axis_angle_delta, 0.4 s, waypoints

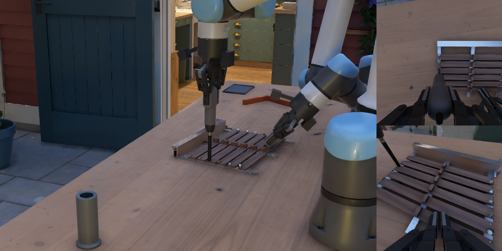R 308 1 38, 62 17 -76, 26 -97 -1, 6. L 437 170 186, 0 1 -100, -14 -99 -1, 34. Camera 13 1418 513, 35 -89 -29, -93 -37 1

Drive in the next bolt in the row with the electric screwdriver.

right position: 0.0 0.0 -0.6; rotation: -0.11 0.99 0.11 0.6; gripper: 0.8
left position: -0.1 0.0 0.7; rotation: -0.61 -0.78 -0.14 0.3; gripper: 2.4
